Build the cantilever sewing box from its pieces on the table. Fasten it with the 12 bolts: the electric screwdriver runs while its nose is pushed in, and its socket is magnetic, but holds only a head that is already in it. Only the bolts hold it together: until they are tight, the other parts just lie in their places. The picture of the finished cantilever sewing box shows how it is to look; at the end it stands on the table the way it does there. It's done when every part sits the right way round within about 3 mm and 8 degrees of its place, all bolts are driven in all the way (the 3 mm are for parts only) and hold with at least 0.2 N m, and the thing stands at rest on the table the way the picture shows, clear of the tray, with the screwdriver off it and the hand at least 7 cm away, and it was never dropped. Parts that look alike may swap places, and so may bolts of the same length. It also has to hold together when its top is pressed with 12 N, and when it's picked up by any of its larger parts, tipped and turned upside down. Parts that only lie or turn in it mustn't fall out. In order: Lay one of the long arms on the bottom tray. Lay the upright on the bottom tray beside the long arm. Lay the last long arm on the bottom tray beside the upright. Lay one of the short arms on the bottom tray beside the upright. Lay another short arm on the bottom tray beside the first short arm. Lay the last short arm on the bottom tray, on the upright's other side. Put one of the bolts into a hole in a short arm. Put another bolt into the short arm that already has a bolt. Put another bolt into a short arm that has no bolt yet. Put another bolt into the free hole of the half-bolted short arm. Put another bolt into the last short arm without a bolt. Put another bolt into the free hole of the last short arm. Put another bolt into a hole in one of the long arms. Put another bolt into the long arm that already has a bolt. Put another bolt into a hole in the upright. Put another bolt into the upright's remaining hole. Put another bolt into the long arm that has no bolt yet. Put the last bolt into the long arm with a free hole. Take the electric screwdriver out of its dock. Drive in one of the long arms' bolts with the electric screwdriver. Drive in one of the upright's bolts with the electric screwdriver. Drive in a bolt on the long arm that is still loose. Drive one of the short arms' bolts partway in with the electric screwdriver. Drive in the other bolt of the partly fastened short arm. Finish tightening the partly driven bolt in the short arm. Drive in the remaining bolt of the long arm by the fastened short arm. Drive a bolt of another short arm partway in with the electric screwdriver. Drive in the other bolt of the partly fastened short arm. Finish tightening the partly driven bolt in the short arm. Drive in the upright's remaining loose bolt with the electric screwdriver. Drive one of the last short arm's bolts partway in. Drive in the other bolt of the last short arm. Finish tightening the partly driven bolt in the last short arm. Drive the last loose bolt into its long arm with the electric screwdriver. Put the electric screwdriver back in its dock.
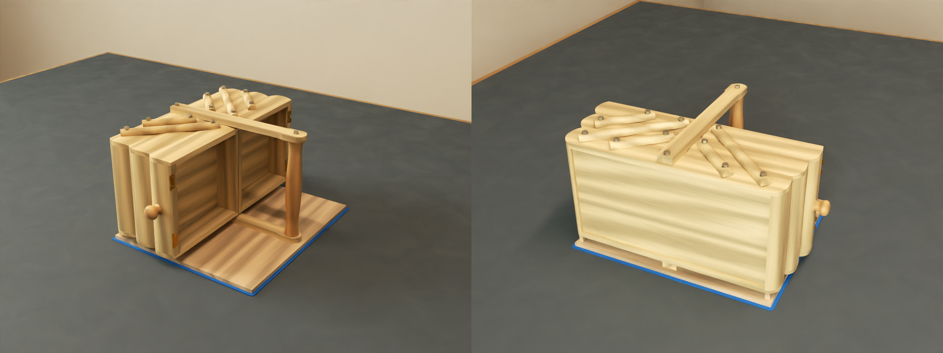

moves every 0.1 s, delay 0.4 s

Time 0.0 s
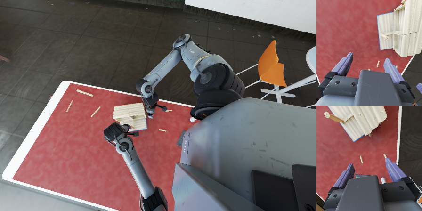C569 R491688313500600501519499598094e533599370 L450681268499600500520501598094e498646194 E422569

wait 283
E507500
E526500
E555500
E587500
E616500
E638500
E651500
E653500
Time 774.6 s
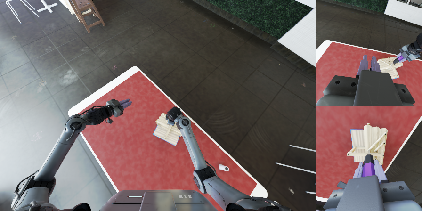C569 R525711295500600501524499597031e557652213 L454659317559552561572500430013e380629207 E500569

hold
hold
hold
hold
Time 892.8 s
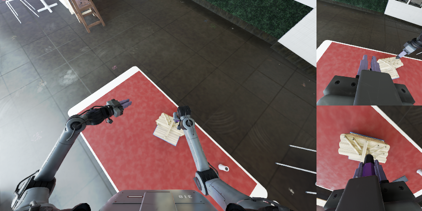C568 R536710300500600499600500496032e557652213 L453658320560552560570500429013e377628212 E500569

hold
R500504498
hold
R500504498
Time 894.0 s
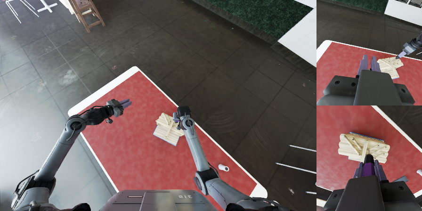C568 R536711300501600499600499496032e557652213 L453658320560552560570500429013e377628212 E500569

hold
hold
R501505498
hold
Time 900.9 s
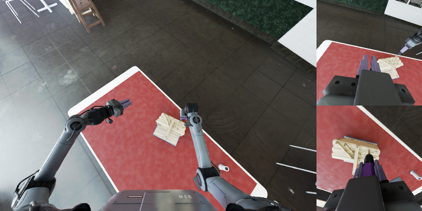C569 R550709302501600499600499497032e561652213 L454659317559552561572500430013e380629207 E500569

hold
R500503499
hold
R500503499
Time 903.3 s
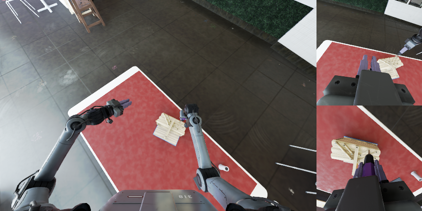C568 R549711304501600499600499495032e558652215 L453658320560552560570500429013e377628212 E500569

R500504499
hold
R500505498
hold
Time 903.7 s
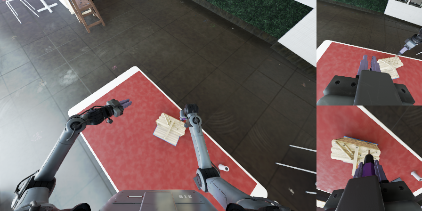C568 R549711303501600499600499496032e558652215 L453658320560552560570500429013e377628212 E500569

hold
hold
hold
hold
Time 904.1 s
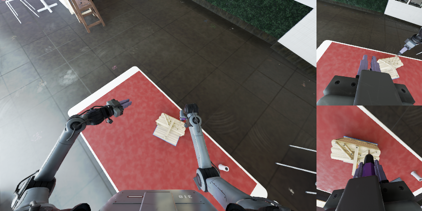C568 R549711304501600499600499496032e558652215 L453658320560552560570500429013e377628212 E500569

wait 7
R500502499
R500498500
R496492503
R490485507
R480480514
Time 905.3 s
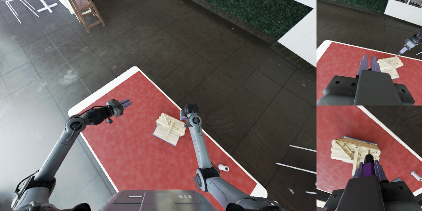C568 R549711304501600499600499495032e558652215 L453658320560552560570500429013e377628212 E500569

R472480520
R473485518
R479490514
R488495507
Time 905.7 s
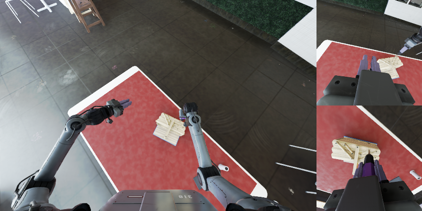C569 R548708302502600499600498497032e561652215 L454659316559552561572500430013e380629207 E500569

R495497503
hold
hold
hold
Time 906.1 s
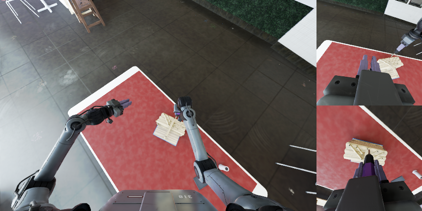C569 R537702310502600499600498497032e558651223 L454659317559552561572500430013e380629207 E500569

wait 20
R500499500500499500500
R500501500500495500500
R501502500500491501500
R501503499500486501500
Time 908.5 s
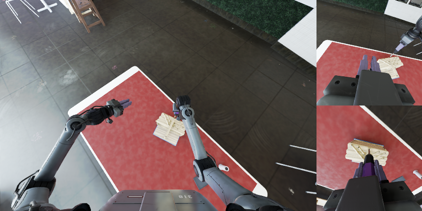C569 R536702310501600499600499497032e558651224 L454659317559552561572500430013e380629207 E500569

R501504499500483500500
R501504499500482500500
R501504499500483500500
R500505499500484500500
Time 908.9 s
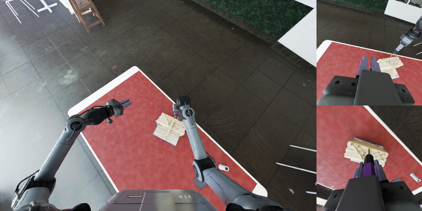C569 R536702310501600499600499507032e557651224 L454659317559552561572500430013e380629207 E500569

R501505499500487500500
R502504500501493500500
R501504500501497500500
R500502500500499500500
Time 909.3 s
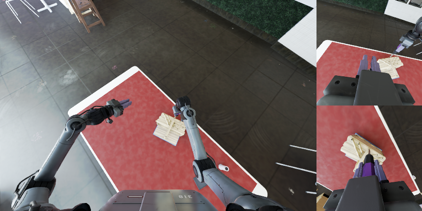C569 R537705309501600499594499533032e557651223 L454659317559552561572500430013e380629207 E500569

hold
hold
hold
hold
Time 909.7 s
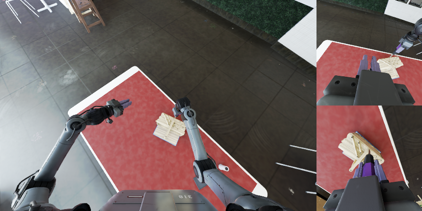C569 R537707309501600500590499543032e557651223 L454659317559552561572500430013e380629207 E500569

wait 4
R500500501
R499501501
R499501500
R499501500
hold
hold
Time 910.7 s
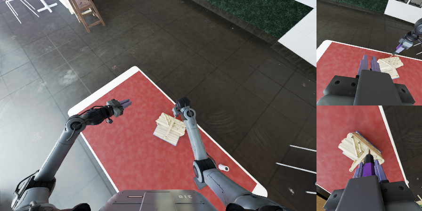C569 R537707309501600500590499543032e557651223 L454659317559552561572500430013e380629207 E500569

R499500500
R499501500
R499501500
R499501500
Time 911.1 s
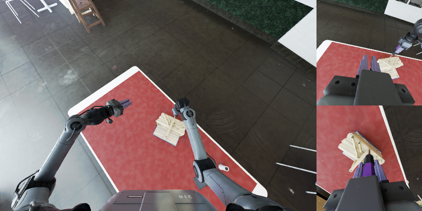C569 R537708309501600500590499543032e557651223 L454659317559552561572500430013e380629207 E500569

hold
hold
hold
hold
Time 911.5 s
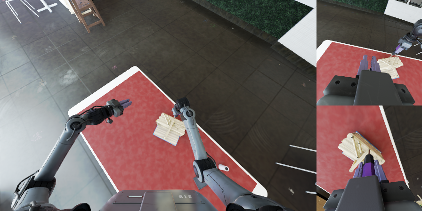C569 R537709309502600500590499543032e557651223 L454659317559552561572500430013e380629207 E500569

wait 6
R499502500
R499503499
R499503499
R500503499
R500503499
R499504498
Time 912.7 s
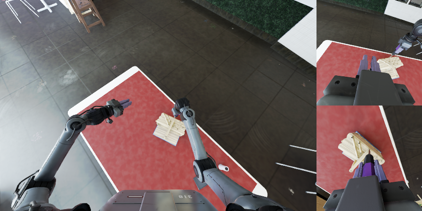C569 R537709309502600499590498543032e558651223 L454659317559552561572500430013e380629207 E500569

hold
hold
hold
R500504498
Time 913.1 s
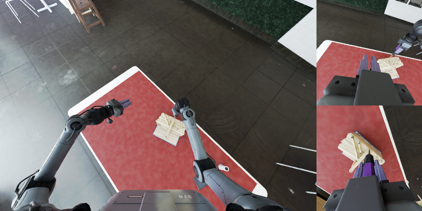C568 R536708311502600500591499541032e555650225 L453658320560552560570500429013e377628212 E500569

hold
hold
hold
R499504498
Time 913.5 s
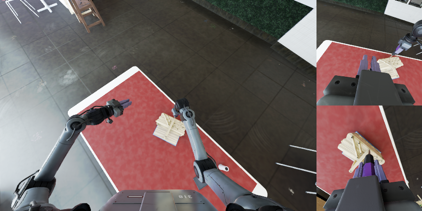C568 R536709311502600500591498541032e556650225 L453658320560552560570500429013e377628212 E500569

hold
R500504498
hold
hold
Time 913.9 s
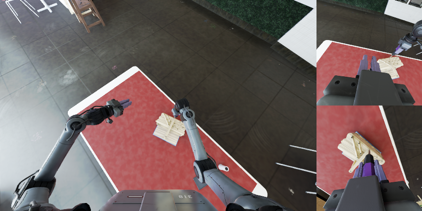C568 R536709311502600500591498541032e556650224 L453658320560552560570500429013e377628212 E500569

R499504498
hold
R500504498
R500505498
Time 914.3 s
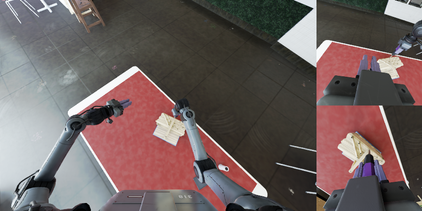C568 R536709311502600500591498541032e556650224 L453658320560552560570500429013e377628212 E500569

hold
hold
hold
hold
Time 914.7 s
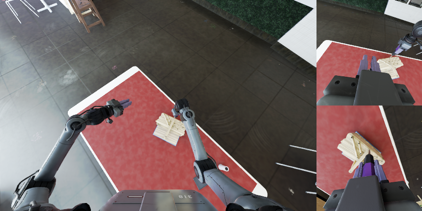C568 R536709311502600500591498541032e556650224 L453658320560552560570500429013e377628212 E500569

hold
hold
hold
R500505498
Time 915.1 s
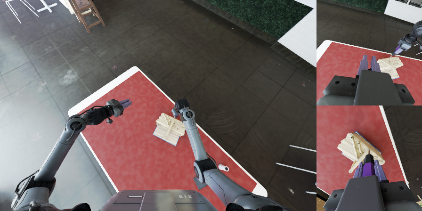C568 R536710311502600500591498541032e556650224 L453658320560552560570500429013e377628212 E500569

hold
hold
R499504498
hold
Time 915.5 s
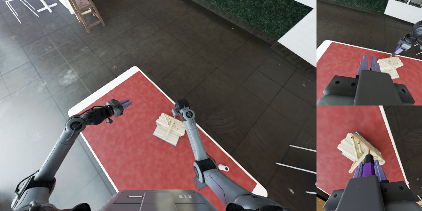C568 R536710311502600500591498541032e556650224 L453658320560552560570500429013e377628212 E500569

hold
R500504498
hold
hold
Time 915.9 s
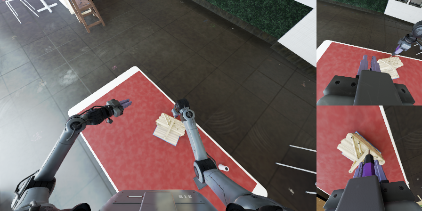C568 R536710311502600500591498541032e556650224 L453658320560552560570500429013e377628212 E500569

hold
hold
hold
hold
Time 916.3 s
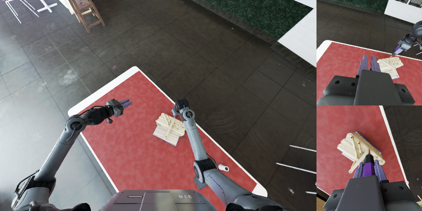C568 R536710311502600500591498541032e556650224 L453658320560552560570500429013e377628212 E500569

hold
hold
hold
R500504498
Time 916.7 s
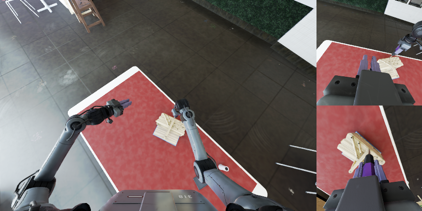C568 R536710311502600500591498541032e556650224 L453658320560552560570500429013e377628212 E500569

hold
R499505498
hold
hold
